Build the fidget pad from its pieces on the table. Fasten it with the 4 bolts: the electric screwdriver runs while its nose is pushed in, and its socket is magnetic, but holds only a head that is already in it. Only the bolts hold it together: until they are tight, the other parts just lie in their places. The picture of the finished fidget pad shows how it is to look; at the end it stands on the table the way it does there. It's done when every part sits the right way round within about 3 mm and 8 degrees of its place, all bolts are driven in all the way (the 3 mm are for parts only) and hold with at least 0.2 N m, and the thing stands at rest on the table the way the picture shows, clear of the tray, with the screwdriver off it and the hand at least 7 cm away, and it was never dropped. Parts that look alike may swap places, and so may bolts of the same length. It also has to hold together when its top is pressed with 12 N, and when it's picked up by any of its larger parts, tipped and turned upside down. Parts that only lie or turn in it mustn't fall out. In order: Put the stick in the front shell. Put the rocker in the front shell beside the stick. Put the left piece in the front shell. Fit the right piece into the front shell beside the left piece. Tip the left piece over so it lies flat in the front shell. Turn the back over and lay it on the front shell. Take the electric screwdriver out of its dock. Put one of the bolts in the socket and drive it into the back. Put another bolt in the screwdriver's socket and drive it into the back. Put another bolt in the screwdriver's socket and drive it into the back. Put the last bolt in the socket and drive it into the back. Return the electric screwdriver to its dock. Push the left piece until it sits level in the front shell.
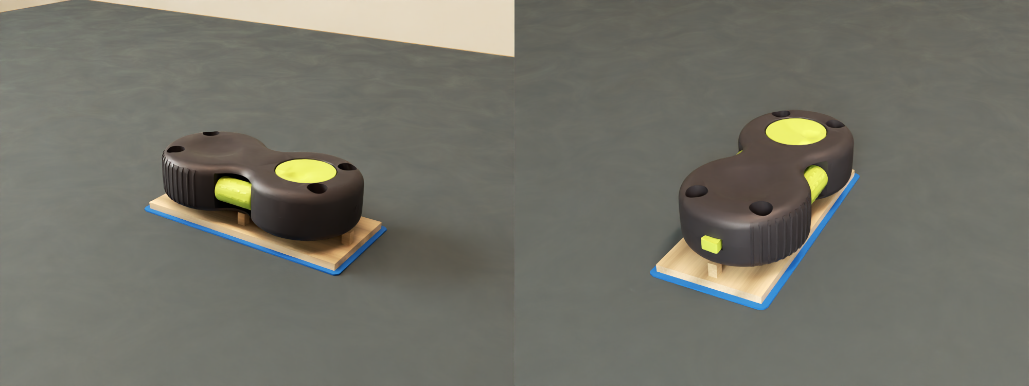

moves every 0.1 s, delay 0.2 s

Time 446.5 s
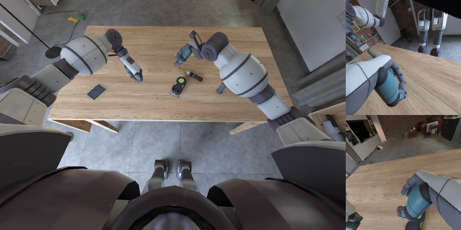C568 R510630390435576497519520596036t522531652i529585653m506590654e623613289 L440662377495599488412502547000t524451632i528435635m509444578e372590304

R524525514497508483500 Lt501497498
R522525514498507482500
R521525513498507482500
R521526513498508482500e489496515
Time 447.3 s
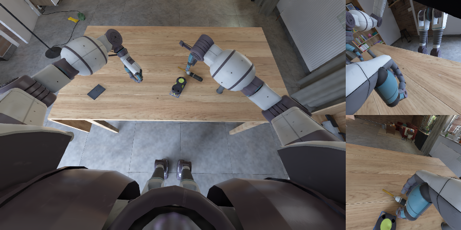C568 R532652402477597502548509588048t522524654i529592655m506592655e617610299 L440662377495599488412502547000t525451632i528435635m509444578e372590304

R515517507498504489500
R509511504499503493500
R504506502
hold
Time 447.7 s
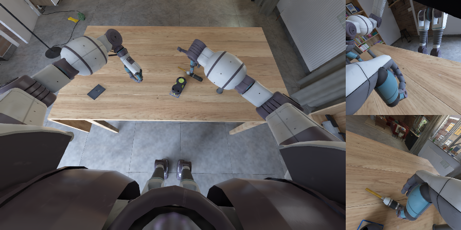C568 R541661406496600501556501583048t522524654i529592655m506592655e612610303 L440662377495599488412502547000t525451632i528435635m509444578e372590304

R500500500500500499500
hold
R499500500
hold
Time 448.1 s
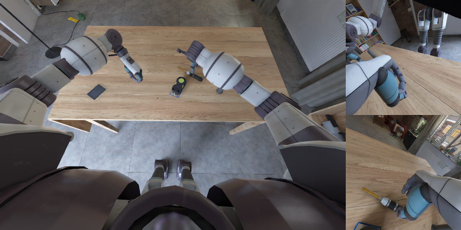C568 R542663407500600500557500582048t522524654i529592655m506592655e611610304 L440662377495599488412502547000t525451632i528435635m509444578e372590304

hold
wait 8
R500502500
R500505500
R500509500e500500500
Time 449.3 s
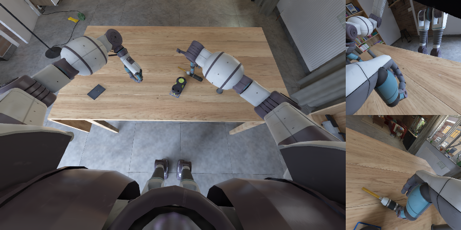C568 R542663407500600500557499582048t522524654i529592655m506592655e610610304 L440662377495599488412502547000t525451632i528435635m509444578e372590304

R500514500
R500517500500501500500
R499518499
R498513500
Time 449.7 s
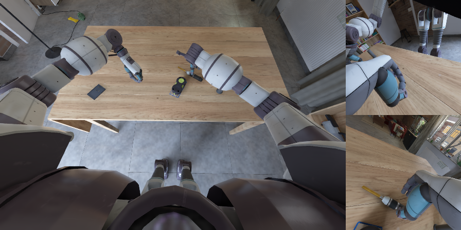C568 R542667407500600500557500582048t522524654i529592655m506592655e610610304 L440662377495599488412502547000t525451632i528435635m509444578e372590304

R499509499
R500505499
hold
hold
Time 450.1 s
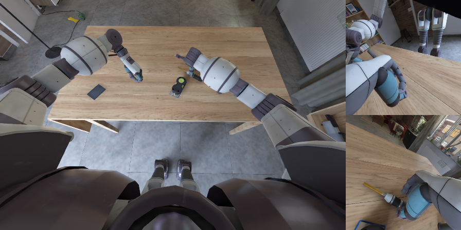C568 R542672407500600500558500582048t522524654i529592655m506592655e609613303 L440662377495599488412502547000t525451632i528435635m509444578e372590304

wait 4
R500501500
R500503501
R500505501
R500506500
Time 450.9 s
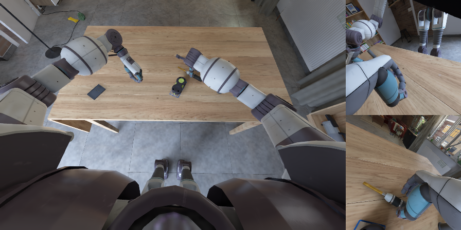C568 R542672407500600500558500581048t522524654i529592655m506592655e608613302 L440662377495599488412502547000t525451632i528435635m509444578e372590304

R500506500
R501505500
R501505501
R501505500
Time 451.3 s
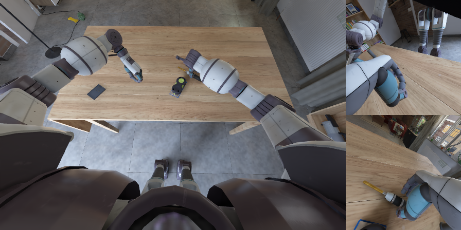C568 R542675407500600500558500582048t522524654i529592655m506592655e608614302 L440662377495599487412502547000t525451632i528435635m509444578e372590304

R500505499
R500505499
R500505500
R499505500499501500500e499499502
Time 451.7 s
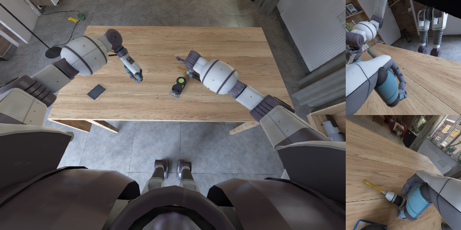C568 R542677407500600500558500582048t522524654i529592655m506592655e608614302 L440662377495599488412502547000t525451632i528435635m509444578e372590304

R499505500
R500505500
R501505500
hold
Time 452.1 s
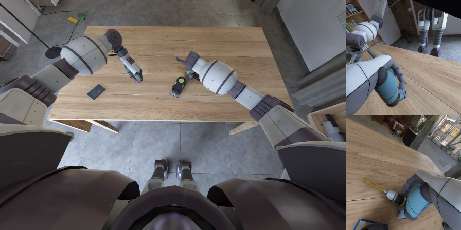C568 R542679407500600500559500581048t522524654i529592655m506592655e607614302 L440662377495599488412502547000t525451632i528435635m509444578e372590304

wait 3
Rt500502500i500499500m500499500
Rt500505500i500496500m500496500
Rt500506500i500495500m500495500
Rt500506500i500495500m500495500
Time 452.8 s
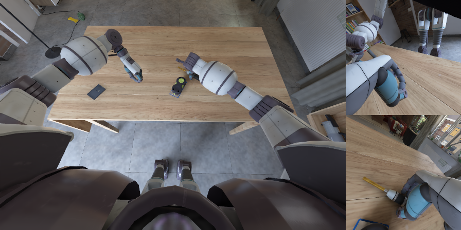C568 R542680407500600500559500581048t522524654i529592655m506592655e607615302 L440662377495599488412502547000t525451632i528435635m509444578e372590304

Rt500505500i500494500m500495500
Rt499505500i501494500m500495500
Rt499505500i501494500m500495500
Rt500505500i500494500m500495500
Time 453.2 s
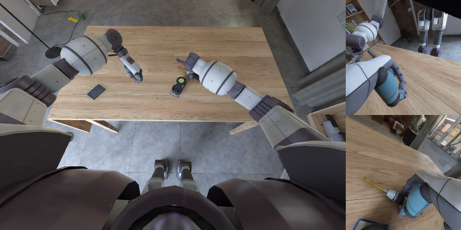C568 R542680407500600500559500581034t522531654i529586655m506586655e607615302 L440662377495599488412502547000t525451632i528435635m509444578e372590304

Rt500501499i500499499m500499499
R500501500t501511496i499493497m500496498
Rt502522493i500486495m500493497
Rt503528491i500482495m500491497
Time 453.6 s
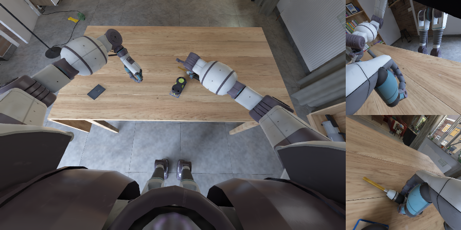C568 R542680407500600500559500581028t521534654i530581655m506582655e607615302 L440662377495599488412502547000t525451632i528435635m509444578e372590304

hold
hold
hold
hold
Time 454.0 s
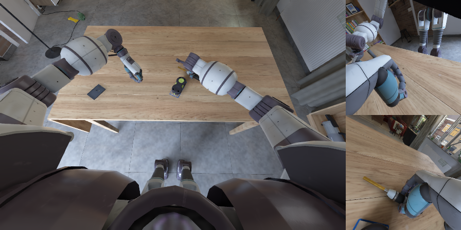C568 R542680407500600499559500581025t521536653i530581654m506582654e607615302 L440662377495599488412502547000t525451632i528435635m509444578e372590304

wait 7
Rt503526492
R500499500
R500498500
R500495500i499482494
R500490500
R500481500
R501471500
R501460500e510487506
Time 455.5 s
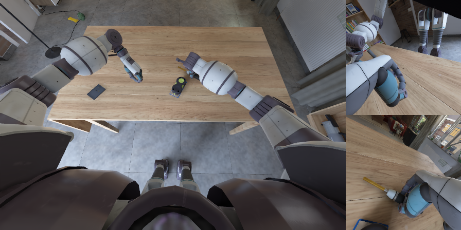C568 R542678406500600499559500581025t522536653i530581655m506582654e607614302 L440662377495599487412502547000t525451632i528435635m509444578e372590304

R500452500
R500447499
R500444498e509482510
R500443498t502525492
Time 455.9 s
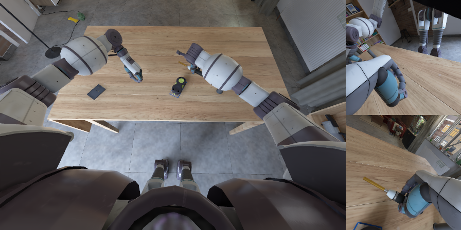C568 R542664407500600500559500581024t522536653i530581655m505582654e610610304 L440662377495599488412502547000t525451632i528435635m509444578e372590304

R499445499499499500500
R497454498498496500500e505483511
R496464496498493500500
R494479494497489500500
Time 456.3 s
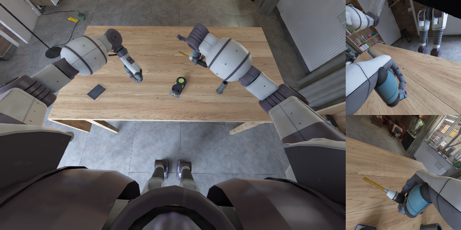C568 R542641406500600500558500581025t521536653i530581655m505582654e613603308 L440662377495599488412502547000t525451632i528435635m509444578e372590304

R492493491495485500500
R491502490494483500500
R491505490495482500500
R491506490495481500500e510494497
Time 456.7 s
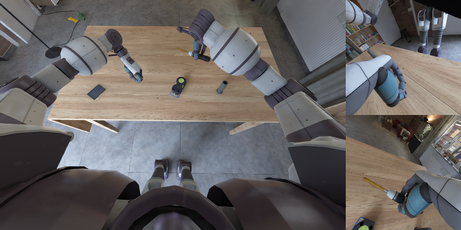C568 R540632403501600496546503589024t521536653i530581655m505582654e616599310 L440662377495599487412502547000t525451632i528435635m509444578e372590304

R490506489495481500500
R490505489494481500500
R490506489494481500500m501491496
R490506490495481500500
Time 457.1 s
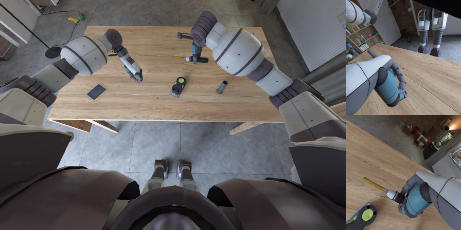C568 R536634399504599489521510597024t521536653i530581655m505582654e619597309 L440662377495599487412502547000t525451632i528435635m509444578e372590304

R490508489495481501500
R490507489495481501500
R490507489494481500500m500491497e503495501
R490506489494481500500
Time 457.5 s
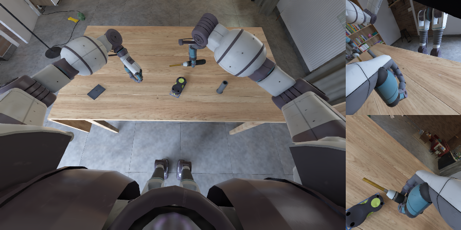C568 R532638394509598483494517598024t521536653i530581655m506582654e621596308 L440662377495599487412502547000t525451632i528435635m509444578e372590304

R491505487495481500500
R491506487496482501500
R491505488497482501500
R490503490498481502500
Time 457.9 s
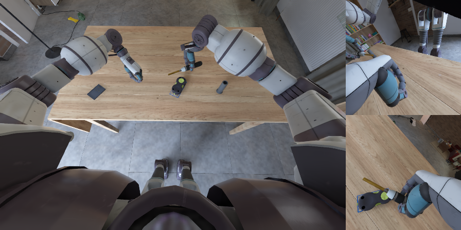C568 R529641389515597479468525591024t521536653i530581655m506582654e622595309 L440662377495599487412502547000t525451632i528435635m509444578e372590304

R489502491500481503500
R489500492502482504500
R490499491503482505500
R490498491503481505500e508497495
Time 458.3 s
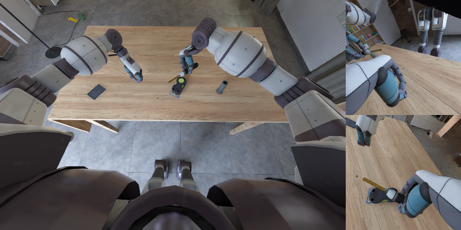C568 R525642385518597481444526579024t521536653i530581655m506582654e622594308 L440662377495599488412502547000t525451632i528435635m509444578e372590304

R490498491503481505500
R489498492503481505500
R489499492503482505500
R489498492503482505500
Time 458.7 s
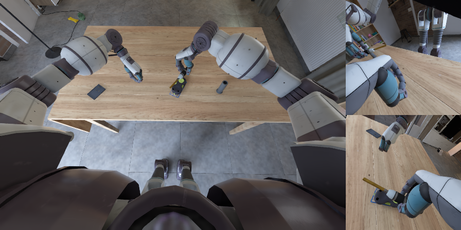C568 R520642381516598492421517559024t521536653i530581655m506582654e625594306 L440662378495599488412502547000t525451632i528435635m509444578e372590305

R490497492504481505500
R491498492504481505500
R491499491503481505500
R491499492503482505500
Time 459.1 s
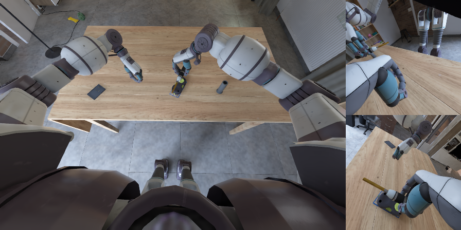C568 R515642378510599501407509537024t521536653i530581655m506582654e626594305 L440662377495599488412502547000t525451632i528435635m509444578e372590304

R491497493504482505500
R490496493505483505500
R489495494507484506500t503525492
R489494495509485507500
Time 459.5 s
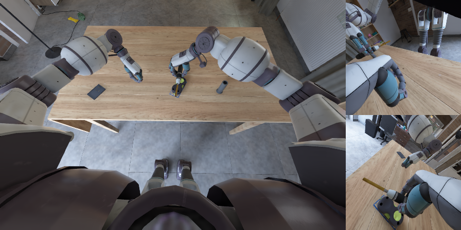C568 R511641375502600508401501511024t521536653i530581655m506582654e626595304 L440662377495599487412502547000t525451632i528435635m509444578e372590304

R490492496510486508500
R490491496511487509500
R489491496512487509500
R489491496512487509500
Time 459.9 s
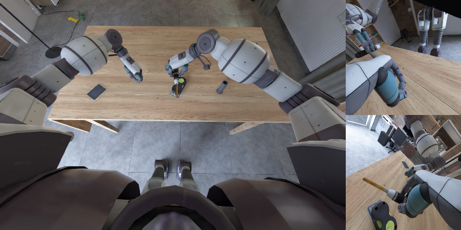C568 R507639374491598519401492492024t522536653i530581655m506582654e627597302 L440662377495599487412502547000t525451632i528435635m509444578e372590304

R489490497511487509500e502505494
R489490497511487509500t502525492
R489491497512487509500
R489492496512487509500
